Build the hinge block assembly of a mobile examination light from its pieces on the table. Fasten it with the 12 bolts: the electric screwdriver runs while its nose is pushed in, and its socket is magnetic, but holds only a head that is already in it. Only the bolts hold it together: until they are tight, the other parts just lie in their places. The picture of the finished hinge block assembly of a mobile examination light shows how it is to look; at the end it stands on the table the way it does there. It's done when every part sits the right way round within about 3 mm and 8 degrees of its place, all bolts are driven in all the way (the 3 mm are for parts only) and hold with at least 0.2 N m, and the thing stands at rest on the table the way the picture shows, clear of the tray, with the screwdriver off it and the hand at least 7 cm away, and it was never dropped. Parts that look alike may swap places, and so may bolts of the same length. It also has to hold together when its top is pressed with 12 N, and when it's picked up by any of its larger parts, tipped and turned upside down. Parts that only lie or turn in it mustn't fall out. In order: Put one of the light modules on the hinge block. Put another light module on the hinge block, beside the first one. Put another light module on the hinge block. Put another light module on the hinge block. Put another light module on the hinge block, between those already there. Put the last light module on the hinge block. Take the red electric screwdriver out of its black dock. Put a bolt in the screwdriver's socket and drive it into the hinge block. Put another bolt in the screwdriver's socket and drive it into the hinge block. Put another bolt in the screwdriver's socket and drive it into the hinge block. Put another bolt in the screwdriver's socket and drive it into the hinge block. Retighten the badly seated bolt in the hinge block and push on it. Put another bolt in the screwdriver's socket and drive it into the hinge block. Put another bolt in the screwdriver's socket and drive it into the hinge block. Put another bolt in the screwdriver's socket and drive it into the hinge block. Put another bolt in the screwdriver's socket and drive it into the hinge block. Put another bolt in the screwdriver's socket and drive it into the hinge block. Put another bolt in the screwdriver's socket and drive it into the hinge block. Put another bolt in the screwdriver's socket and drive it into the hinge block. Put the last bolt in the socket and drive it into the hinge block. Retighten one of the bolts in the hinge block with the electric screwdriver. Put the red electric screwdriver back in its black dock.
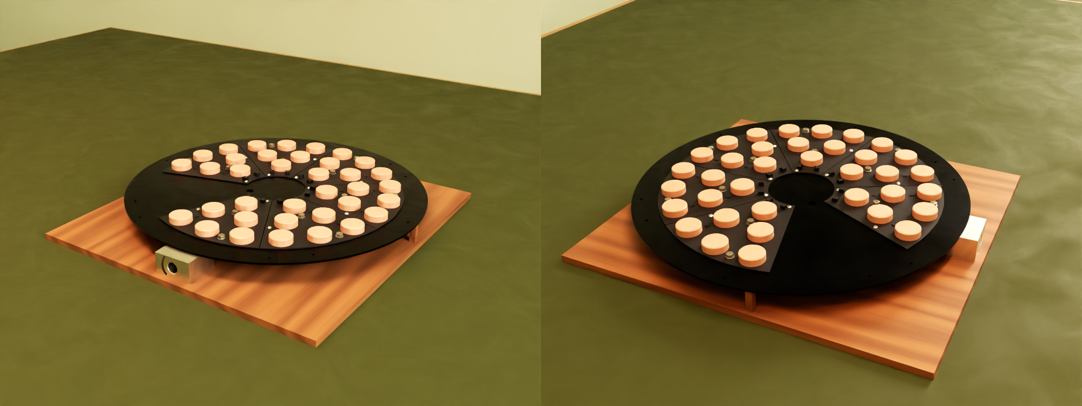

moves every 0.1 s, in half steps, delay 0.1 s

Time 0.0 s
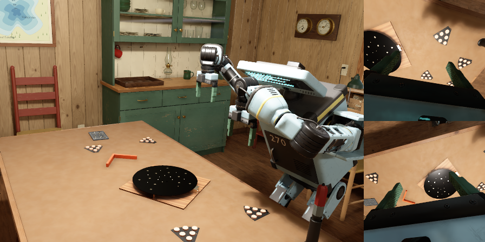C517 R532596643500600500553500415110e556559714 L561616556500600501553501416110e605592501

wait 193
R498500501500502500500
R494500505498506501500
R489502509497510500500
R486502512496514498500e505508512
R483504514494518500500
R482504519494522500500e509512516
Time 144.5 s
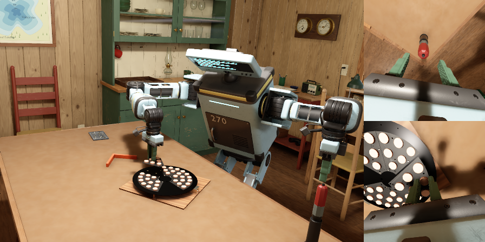C517 R471666612499600499437500578020e442599682 L618621490500600500552500585067e656588553

L500536494500478500492e504504502
L499542496500482500500
L499546498500486500495
L503552500
L503552500500498500497
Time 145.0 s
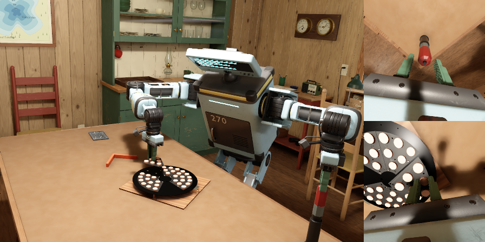C517 R471666612499600500437500578020e442599682 L618633490500600501538500593048e658591554

L500550500
L499544498
L500534500
L500524500
L500516500
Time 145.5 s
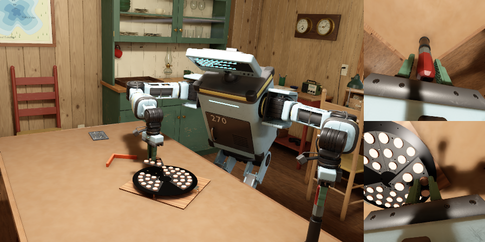C517 R471666612499600500437500578020e442599682 L618644489500600501537500593045e659595554

L500508500500500500503
L500504500
L500502500500500500460
L500500500500500500460
L500498500500500500460
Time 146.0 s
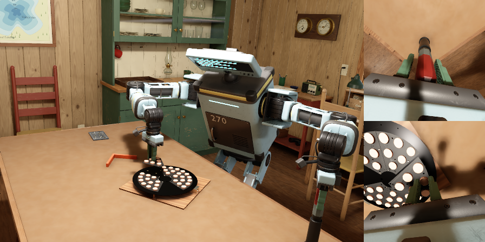C517 R471666612499600499437500578020e442599682 L618646489500600501537500593040e659595554

L499498498500500500467
hold
L499498498498500501500
hold
hold
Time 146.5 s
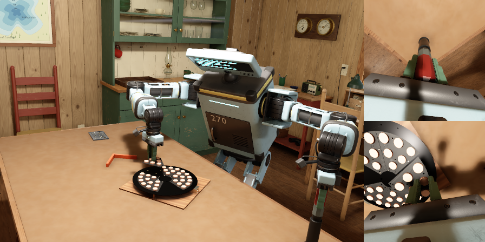C517 R471666612499600499437500578020e442599682 L619646490500600501537499593032e659595554

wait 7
R500504500
R500510500 L497494500
R498518501 L497486500
R497526500 L499474498
R498530501500502500500 L500456500
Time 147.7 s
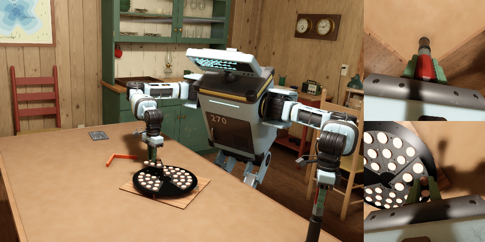C517 R471669612499600500437500578020e442601682 L618644489500600500538500593032e659594554

R498530501 L500440500
R498524501 L500422500
R501518502 L500408503
R500510500 L500408503e483464496
L500416500
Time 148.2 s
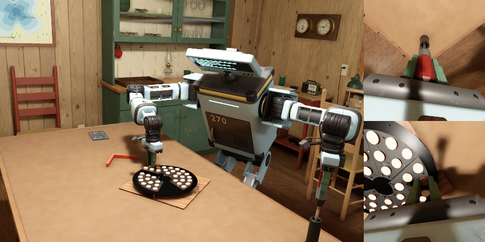C517 R471676612499600500438500578020e442604682 L618625490499600500538500593032e656588553

L500436500
L500458500
L500476500
hold
L500496500
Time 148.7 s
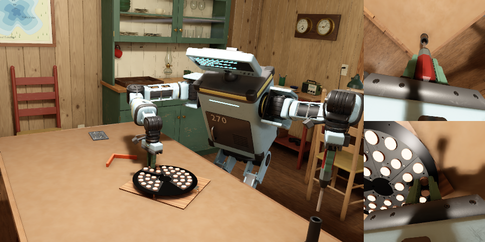C517 R470676612499600500438500578020e442604682 L618613489499600500538500593032e653584553

hold
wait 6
R501502502
R503506500501498502500
R502510499
R500510500
